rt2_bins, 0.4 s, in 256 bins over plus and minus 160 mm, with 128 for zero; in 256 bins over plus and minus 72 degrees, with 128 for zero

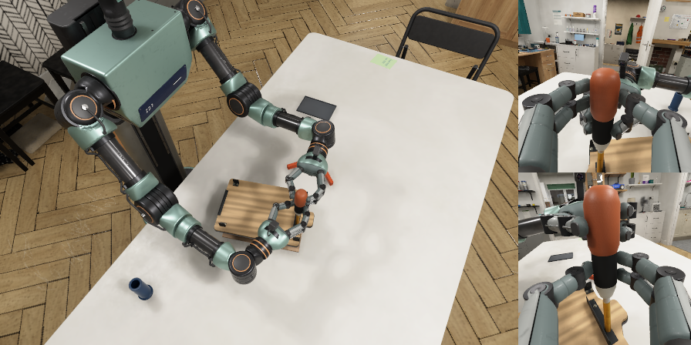R 651 -90 207, 19 98 -2, 98 -19 -1, 23, tips 0 -20 144, 12 20 146, -12 20 146. L 653 -81 256, 16 -99 -1, -99 -16 3, 27, tips 0 22 145, 12 -22 146, -12 -22 146. Base. Camera 829 -524 1088, -32 46 -83, 86 51 -5

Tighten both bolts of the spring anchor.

0 128 128 123 128 128 128 240 128 128 128 128 128 128 128 128 128 129 128 123 128 128 128 230 128 128 128 128 128 128 128 128 128 128 128 128
